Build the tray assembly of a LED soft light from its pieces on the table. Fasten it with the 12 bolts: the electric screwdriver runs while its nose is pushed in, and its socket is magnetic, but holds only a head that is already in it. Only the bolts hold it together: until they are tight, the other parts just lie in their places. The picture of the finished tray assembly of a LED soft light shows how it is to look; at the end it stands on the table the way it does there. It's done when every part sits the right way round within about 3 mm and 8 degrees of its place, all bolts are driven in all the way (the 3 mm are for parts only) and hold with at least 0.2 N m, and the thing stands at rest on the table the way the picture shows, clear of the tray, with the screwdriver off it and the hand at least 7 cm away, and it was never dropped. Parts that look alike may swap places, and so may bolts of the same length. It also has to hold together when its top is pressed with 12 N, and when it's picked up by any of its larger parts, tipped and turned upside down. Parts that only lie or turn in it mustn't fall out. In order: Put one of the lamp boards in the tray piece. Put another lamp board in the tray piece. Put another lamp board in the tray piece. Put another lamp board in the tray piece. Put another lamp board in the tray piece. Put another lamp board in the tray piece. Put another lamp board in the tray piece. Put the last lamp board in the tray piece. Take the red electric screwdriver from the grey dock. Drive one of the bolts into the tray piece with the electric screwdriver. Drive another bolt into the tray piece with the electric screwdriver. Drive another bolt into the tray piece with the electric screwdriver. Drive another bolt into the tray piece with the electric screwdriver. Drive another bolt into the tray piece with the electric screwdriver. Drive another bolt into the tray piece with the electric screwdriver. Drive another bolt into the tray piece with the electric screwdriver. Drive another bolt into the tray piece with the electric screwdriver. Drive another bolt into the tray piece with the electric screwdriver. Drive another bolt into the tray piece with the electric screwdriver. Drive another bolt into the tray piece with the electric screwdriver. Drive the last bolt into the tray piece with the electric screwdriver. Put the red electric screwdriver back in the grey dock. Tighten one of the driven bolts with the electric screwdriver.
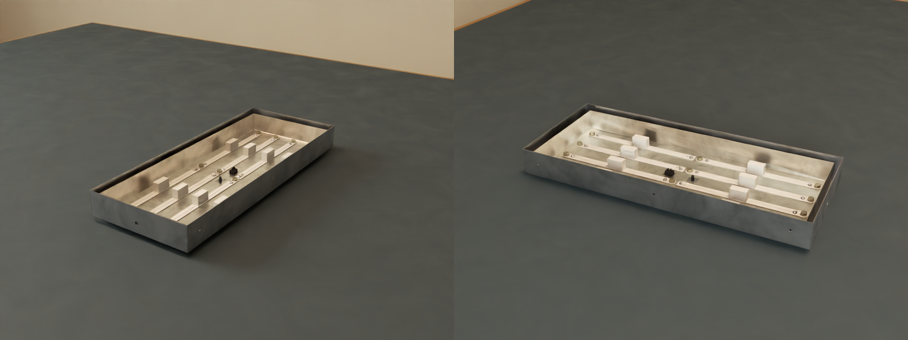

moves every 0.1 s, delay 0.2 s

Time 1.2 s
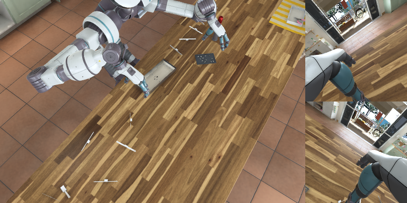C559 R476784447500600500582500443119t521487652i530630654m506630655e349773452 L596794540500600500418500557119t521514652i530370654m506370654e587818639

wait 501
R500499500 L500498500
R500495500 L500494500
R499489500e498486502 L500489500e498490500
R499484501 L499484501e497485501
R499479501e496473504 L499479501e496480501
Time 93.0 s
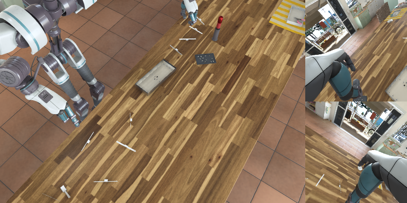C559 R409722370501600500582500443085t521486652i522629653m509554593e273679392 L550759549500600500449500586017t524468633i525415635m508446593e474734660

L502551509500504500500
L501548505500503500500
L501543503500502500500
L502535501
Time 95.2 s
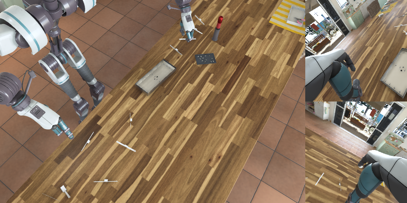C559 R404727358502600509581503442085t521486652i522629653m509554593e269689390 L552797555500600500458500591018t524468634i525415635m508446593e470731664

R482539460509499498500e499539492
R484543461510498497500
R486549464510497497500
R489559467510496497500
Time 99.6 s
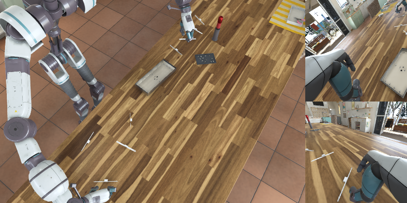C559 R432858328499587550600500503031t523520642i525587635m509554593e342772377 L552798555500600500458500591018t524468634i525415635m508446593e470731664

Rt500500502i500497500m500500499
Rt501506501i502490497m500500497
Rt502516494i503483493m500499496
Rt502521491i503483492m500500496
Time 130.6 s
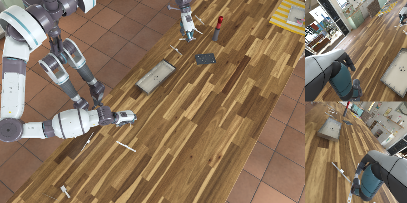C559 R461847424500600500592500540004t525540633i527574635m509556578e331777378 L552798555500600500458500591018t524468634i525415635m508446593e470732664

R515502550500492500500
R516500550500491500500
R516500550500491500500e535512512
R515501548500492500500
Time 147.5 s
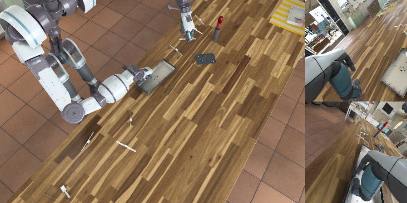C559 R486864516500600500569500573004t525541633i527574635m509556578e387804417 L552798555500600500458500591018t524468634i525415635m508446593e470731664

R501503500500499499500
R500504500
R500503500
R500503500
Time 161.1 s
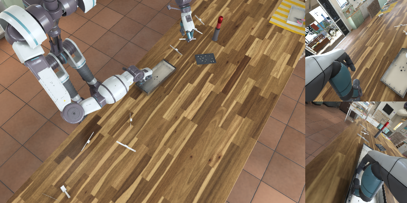C559 R486866516501600500568499573007t524539633i527576635m509556578e387805418 L552798555500600500458500591018t524468634i525415635m508446593e470731664

Rt500495500i499510500m500500507
Ri499507500m500500508
Rm500500507
Rm500499506
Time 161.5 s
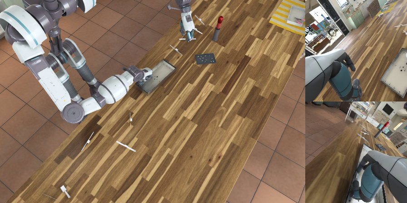C559 R486866516501600500568499573018t524532634i525587635m509555585e387805418 L552798555500600500458500591018t524468634i525415635m508446593e470731664

Ri500499500
hold
Ri500498501
Ri500498501
Ri500498501
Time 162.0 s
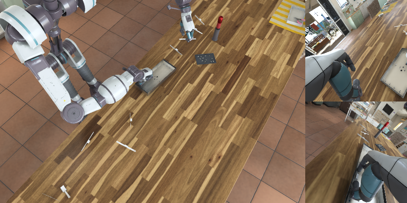C559 R486866516501600500568499573019t524531633i525587635m509554592e387805418 L552798555500600500458500591018t524468634i525415635m508446593e470731664

Ri500498500m500500501
R500496500i500498500
R500489499i500498500
R498477496
R493469490
R483472479499500500500
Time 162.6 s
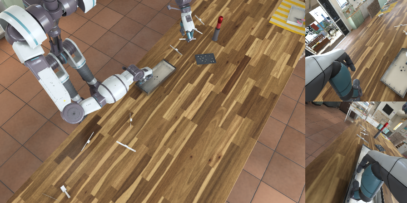C559 R486863515501600500568499573017t524532633i525585635m509554593e387805417 L552798555500600500458500591018t524468634i525415635m508446593e470731664

R474482467498499500500
R469490460498498499500
R469493457498498498500e463484465
R469496459498497498500
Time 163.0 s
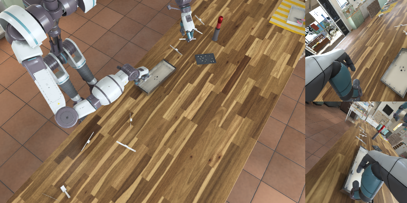C559 R478853505502600499568500574017t524532633i525584635m509554593e382800408 L552798555500600500458500591018t524468634i525415635m508446593e470731664

R471498461497497497500
R471499461496496496500
R469499461495496495500
R469500460495496495500
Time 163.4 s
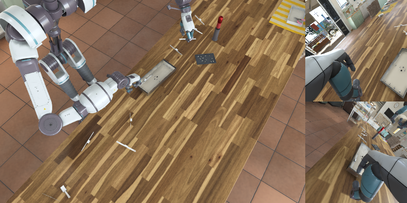C559 R466851488507600495565499576017t524532633i525584635m509554593e365794395 L552798555500600500458500591018t524468634i525415635m508446593e470731664

R469500460496496496500
R469500460496496496500e456475479
R469501460496496495500
R469501459496496495500
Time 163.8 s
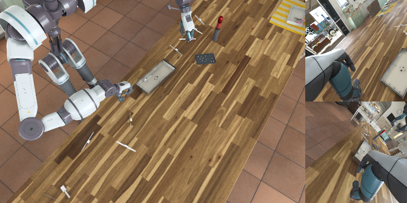C559 R454851471515598489560499580017t524532633i525584635m509554593e347787385 L552798555500600500458500591018t524468634i525415635m508446593e470731664

R468500458496495495500
R468500457496495495500
R468502458496496495500
R468503459496496495500
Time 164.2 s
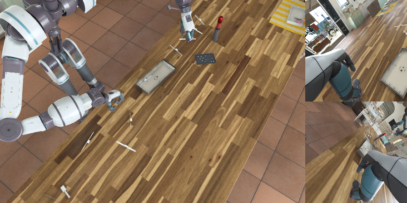C559 R441851454524596485554500584017t524532633i525584635m509554593e327776378 L552798555500600500458500591018t524468634i525415635m508446593e470731664

R469503459496496494500
R468503460496496494500
R467504460497496494500e461466500
R467504460497496495500
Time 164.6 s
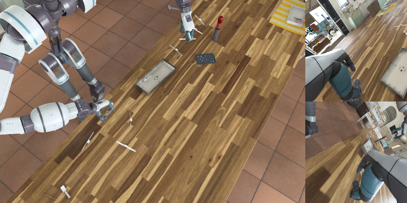C559 R428851436534592481549500587017t524532633i525584635m509554593e307763375 L552798555500600500458500591018t524468634i525415635m508446593e470731664

R469503459497497495500
R469503460498497496500
R469504459498497497500
R471505462498498498500
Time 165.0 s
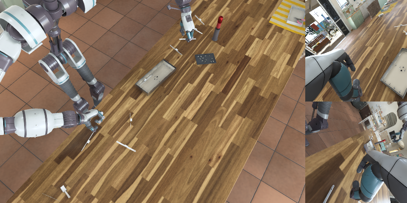C559 R415853419542588479545500589017t524532633i525584635m509554593e291749376 L552798555500600500458500591018t524468634i525415635m508446593e470731664

R474506466499499498500
R479507473
R483507478
R490507486
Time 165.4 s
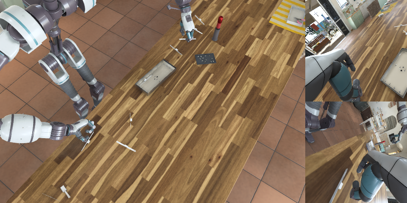C559 R403855404545587479543500590017t524532633i525584635m509554593e280742379 L552798555500600500458500591018t524468634i525415635m508446593e470731664

R495507492
hold
hold
R500500500
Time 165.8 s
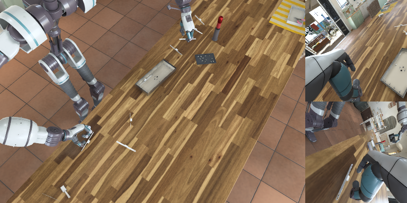C559 R400857399545587479543500591017t524532633i525584635m509554593e277740380 L552798555500600500458500591018t524468634i525415635m508446593e470731664

hold
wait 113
R502504500500499500500
R504509499
R505513499
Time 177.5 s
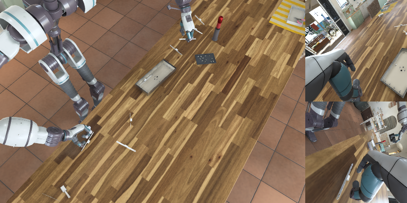C559 R400857399545587479543500591017t524532633i525584635m509554593e278740380 L552798555500600500458500591018t524468634i525415635m508446593e470731664

R505514499
R503513499
R500511501
R497508502
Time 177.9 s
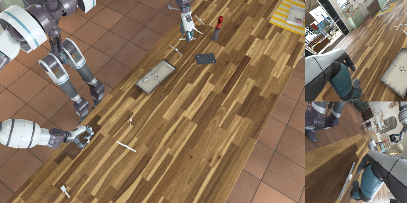C559 R402862398545587479542500591017t524532633i525584635m509554593e280744380 L552798555500600500458500591018t524468634i525415635m508446593e470732664

R496505502
R496503501
R496502501
R497502501
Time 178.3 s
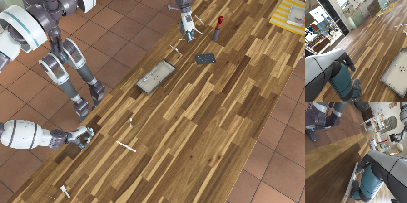C559 R401866399545587479542500591017t524532633i525584635m509554593e281746380 L552798555500600500458500591018t524468634i525415635m508446593e470731664

R497502501
R497502501
hold
R498500501
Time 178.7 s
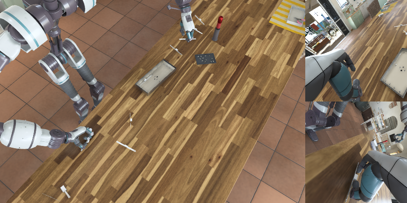C559 R400867399545587479542500591017t524532633i525584635m509554593e281746380 L552798555500600500458500591018t524468634i525415635m508446593e470731664

R498500501500499500500
R499499501
R500497500
R501494499
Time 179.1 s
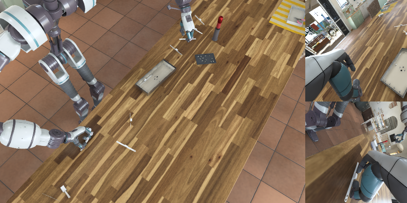C559 R399867400546587479541500591017t524532633i525584635m509554593e280746380 L552798555500600500458500591018t524468634i525415635m508446593e470731664

R502491499
R502488500502500504500e503492497
R502486500504500508500
R502486500507500515500
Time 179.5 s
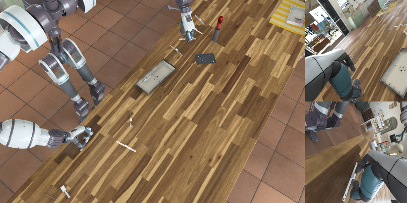C559 R399865399546587479541500591017t524532633i525584635m509554593e279744380 L552798555500600500458500591018t524468634i525415635m508446593e470731664

R500489501510500521500
R500489500510500523500
R500490500510500522500
R500492500508500518500
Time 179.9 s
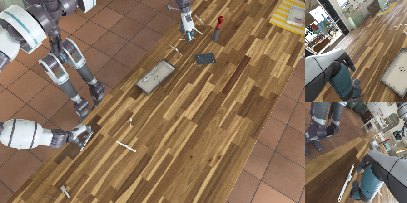C559 R398859400528595488541500591017t524532633i525584635m509554593e284743378 L552798555500600500458500591018t524468634i525415635m508446593e470732664

R500494501506500514500
R500497501504500508500
hold
hold
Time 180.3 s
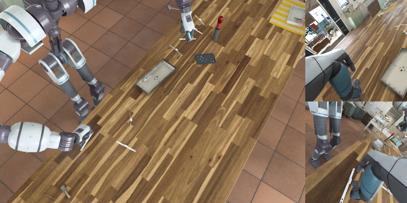C559 R397856401503600499541500591017t524532633i525584635m509554593e292746375 L552798555500600500458500591018t524468634i525415635m508446593e470732664

hold
hold
hold
hold
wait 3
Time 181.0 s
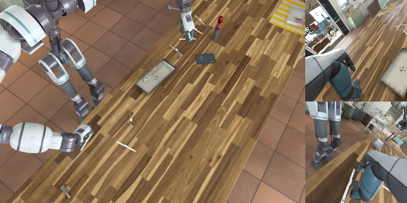C559 R397856401501600500541499591017t524532633i525584635m509554593e293747375 L552798555500600500458500591018t524468634i525415635m508446593e470731664

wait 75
R501501500
R501504500
R501510500
R500515499500501501500
R500518499
R499520499e507505499
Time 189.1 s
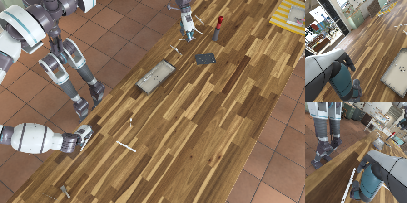C559 R397859401500600500541499591017t524532633i525584635m509554593e294748375 L552798555500600500458500591018t524468634i525415635m508446593e470731664

R499518500
R500513499
R500509500
R501505500
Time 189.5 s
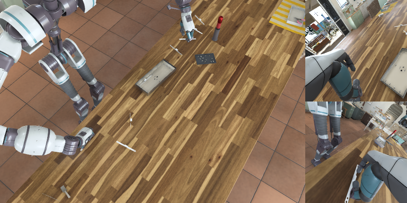C559 R397866400500600500542500591017t524532633i525584635m509554593e297750375 L552797555500600500458500591018t524468634i525415635m508446593e470731664

hold
hold
R500500500
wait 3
R500501500
hold
R500502500
Rt500501500i500499500
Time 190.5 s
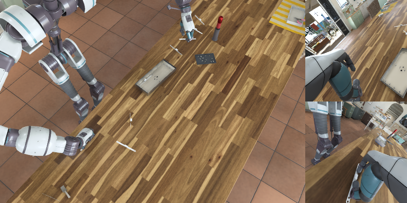C559 R397868401500600500542500591017t524532633i525584635m509554593e298752375 L552798555500600500458500591018t524468634i525415635m508446593e470732664

Rt500504500i501495500
Rt500504500
Rt500504500
Rt500503500
hold
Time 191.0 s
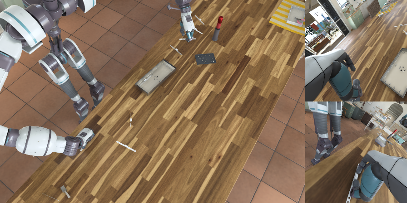C559 R397869401500600500542500591012t524535633i526580635m509554593e298752375 L552798555500600500458500591018t524468634i525415635m508446593e470732664

Rt500499499i500499500m500500499
Rt500500499i500497500m500500497
R500501500t500501499i500497499m500499496
Rt500503499i500497499m500500496
R500501500i500497499m500500496
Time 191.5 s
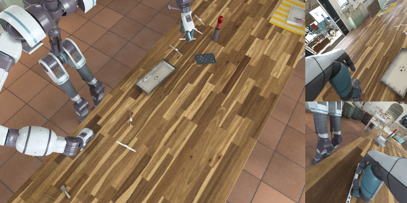C559 R397869401500600500542500591009t524536633i527577634m509554591e298752375 L552798555500600500458500591018t524468634i525415635m508446593e470732664

R500501500m500500496
Ri500498500m500500496
R500501500t500501500i500499501m500500496
Ri500500501m500501497
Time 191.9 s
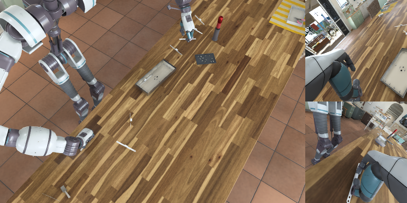C559 R397869401500600500542500591005t524538632i527574633m509554586e298752375 L552798555500600500458500591018t524468634i525415635m508446593e470732664

Rm500501500
Rt500500501m500500503
Ri500501501m500500504
Rm500500504
Rm500500503
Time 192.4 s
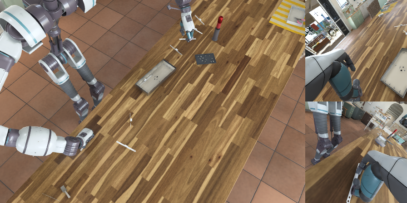C559 R397869401500600500542500591006t524538632i527574634m509555584e298752375 L552798555500600500458500591018t524468634i525415635m508446593e470732664

Ri500500501
Rt500502499i500498500m499500500
Rt500503499m500500496
Rt500504499i500497500
Rt500504499m500500496
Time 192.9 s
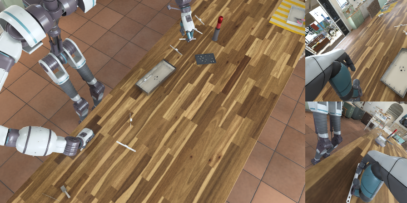C559 R397869401500600500542500591006t524538633i527574634m509554588e298752375 L552798555500600500458500591018t524468634i525415635m508446593e470732664

Rm500500496
Rt500504499i500497500
Rm500500496e472551526
Rm500501497
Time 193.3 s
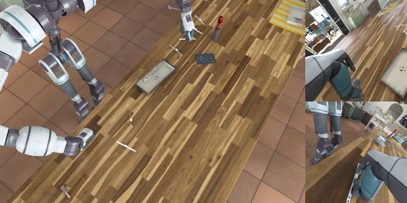C559 R397869401500600500542500591005t524539633i527573634m509554583e298752375 L552798555500600500458500591018t524468634i525415635m508446593e470732664

R497501499
R495497496
R495491496
R498483498499501500500i501497498
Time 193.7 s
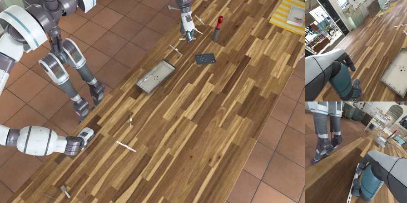C559 R399869401500600501541499591005t524539633i527573635m509555579e294761378 L552798555500600500458500591018t524468634i525415635m508446593e470731664

R501477499
R500477501
R499482500t501504499
R500488501i500497499
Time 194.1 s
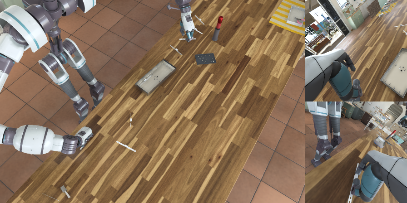C559 R397862400500600500542500591005t524539633i527573635m509555579e289761380 L552797555500600500458500591018t524468634i525415635m508446593e470731664

R500495500500500500500
hold
hold
hold
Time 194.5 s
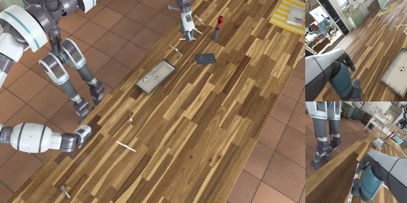C559 R397857401500600500542500591005t524539633i527573635m509555579e288758380 L552798555500600500458500591018t524468634i525415635m508446593e470732664

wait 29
Rt502504499
hold
hold
hold
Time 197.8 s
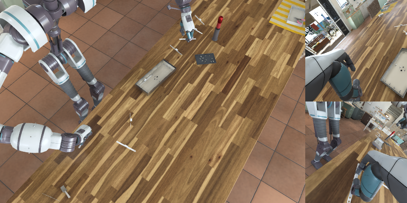C559 R397857401500600500542500591005t524539633i527573635m509555579e288759380 L552798555500600500458500591018t524468634i525415635m508446593e470732664

hold
Rt500504498
hold
hold
hold
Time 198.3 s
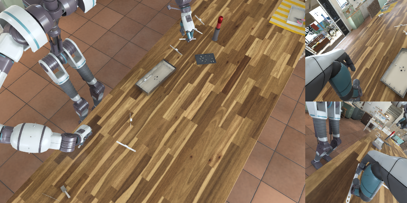C559 R397857401500600500542500591005t525539633i527573635m509555579e288759380 L552798555500600500458500591018t524468634i525415635m508446593e470732664

Ri501496498
hold
hold
hold
